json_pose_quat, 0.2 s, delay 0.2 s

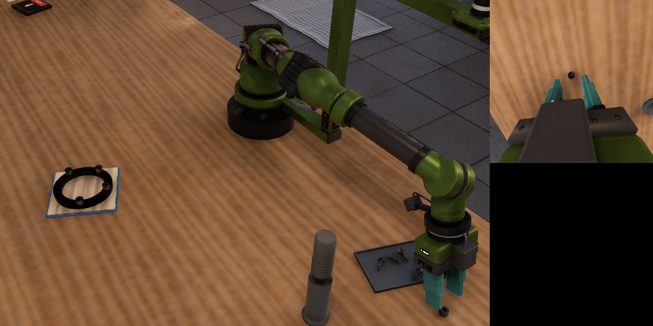R 80 638 45, 1 25 -97, 100 -4 0, 40. Camera 685 932 802, -44 -64 -63, -83 56 0
{"arm": {"position": [0.080, 0.638, 0.045], "rotation": [0.085, -0.714, -0.689, -0.091], "gripper": 0.040}}

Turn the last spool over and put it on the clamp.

{"arm": {"position": [0.080, 0.637, 0.037], "gripper": 0.028}}
